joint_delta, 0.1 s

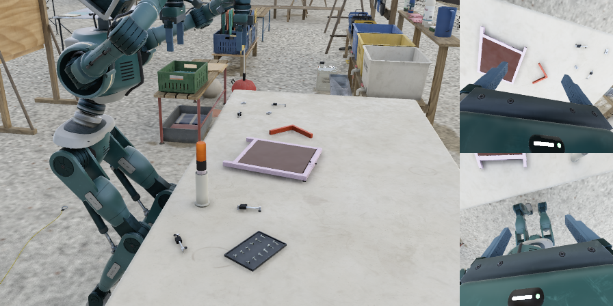R joints 122 33 -73 102 -53 115 -98, 330 -120 447, 0 0 -100, 0 -100 0, 110. L joints 111 35 -80 76 -77 115 -134, 500 211 389, 0 0 -100, 0 100 0, 110. Torso joints 351. Base. Camera 769 -1594 738, -16 90 -41, 98 17 1

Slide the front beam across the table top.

R499500500498499500498500 L500498499497499500499500 B538472500
